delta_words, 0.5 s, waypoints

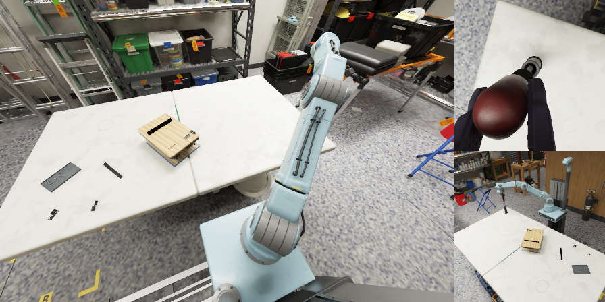R 467 391 654, 36 88 -30, -64 0 -77, 34. Base. Camera 696, 0 78 62, 100 0 0

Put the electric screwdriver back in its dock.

R left 1 down 76 tipaway 0 close 8 B500500500
